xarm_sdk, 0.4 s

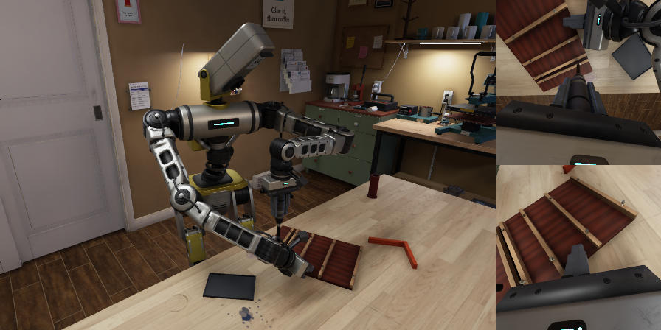R 482 137 24, -10 78 -62, 99 14 1, 0. L 377 83 187, 0 0 -100, 0 -100 0, 29. Base. Camera 1118 -376 679, -85 39 -36, 42 91 0
right.set_servo_cartesian([481.6, 137.3, 23.7, 178.6, -51.6, 98.9])
right.set_gripper_position(0)
left.set_servo_cartesian([376.8, 83.5, 186.6, -179.9, 0.0, 0.1])
left.set_gripper_position(228)
base.move(0.0, 0.0, 0.0)

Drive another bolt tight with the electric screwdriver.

right.set_servo_cartesian([480.0, 133.9, 11.9, 179.5, -50.2, 98.3])
left.set_servo_cartesian([396.9, 93.2, 183.9, -179.9, 0.1, 0.1])
left.set_gripper_position(3)
